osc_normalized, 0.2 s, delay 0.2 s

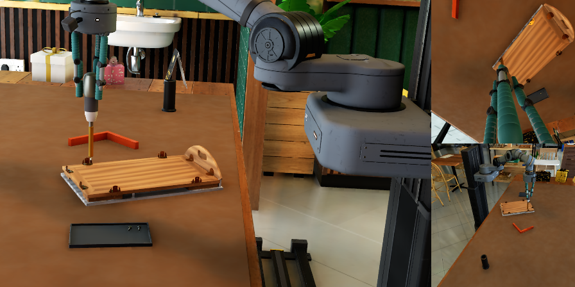R 614 -282 198, 3 -2 -100, -95 -32 -2, 37. Base. Camera 337 1227 528, -1 -96 -28, -100 -1 6

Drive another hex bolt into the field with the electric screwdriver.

[0.001, -0.006, 0.006, 0.000, 0.000, 0.000, 0.69, 0.000, 0.000, 0.000]
